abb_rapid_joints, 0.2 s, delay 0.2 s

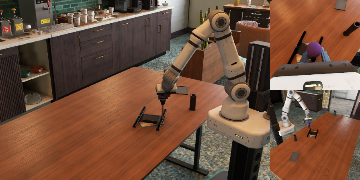R joints 36 16 132 -60 45 132, 295 -336 174, -31 -53 -79, -87 49 0, 37. Torso joints 460. Base. Camera 1498 866 930, -59 -71 -39, -77 64 0
MoveAbsJ [35.7,15.9,132.4,-59.5,45.1,132.3], vmax, fine, tool0;
g_MoveTo 36.7;
Set_torso [460.3];
Set_base [0.0,0.0,0.0];

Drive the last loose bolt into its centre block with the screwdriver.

MoveAbsJ [36.0,16.0,132.3,-58.8,44.6,131.4], vmax, fine, tool0;
g_MoveTo 0.1;
